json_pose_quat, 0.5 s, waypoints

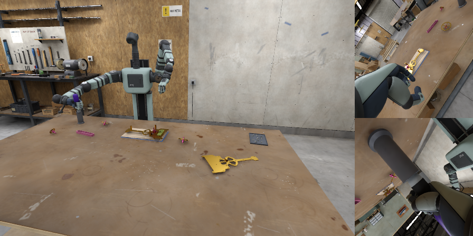R 629 -282 135, 70 70 -12, -71 69 -12, 0, tips 29 53 85, 17 32 62, 4 32 61, -8 29 58. L 473 288 201, 0 0 -100, -94 34 0, 8, tips 15 -25 91, 15 -54 92, 5 -36 62, -8 -34 55. Base. Camera 1909 468 526, -94 -4 -34, -4 100 0
{"right": {"position": [0.629, -0.282, 0.135], "rotation": [0.626, -0.328, 0.674, 0.218], "gripper": 0.000, "thumb": [0.029, 0.053, 0.085], "index": [0.017, 0.032, 0.062], "middle": [0.004, 0.032, 0.061], "ring": [-0.008, 0.029, 0.058]}, "left": {"position": [0.473, 0.288, 0.201], "rotation": [0.001, 0.574, -0.819, 0.001], "gripper": 0.008, "thumb": [0.015, -0.025, 0.091], "index": [0.015, -0.054, 0.092], "middle": [0.005, -0.036, 0.062], "ring": [-0.008, -0.034, 0.055]}, "base": [0.000, 0.000, 0.000]}

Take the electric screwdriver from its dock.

{"right": {"position": [0.630, -0.284, 0.204], "rotation": [0.626, -0.325, 0.675, 0.216], "thumb": [0.029, 0.059, 0.080], "index": [0.017, 0.038, 0.049], "middle": [0.004, 0.034, 0.050], "ring": [-0.009, 0.036, 0.043]}, "left": {"position": [0.473, 0.289, 0.201], "rotation": [0.002, 0.574, -0.819, 0.002], "thumb": [0.014, -0.024, 0.091], "ring": [-0.008, -0.034, 0.056]}}
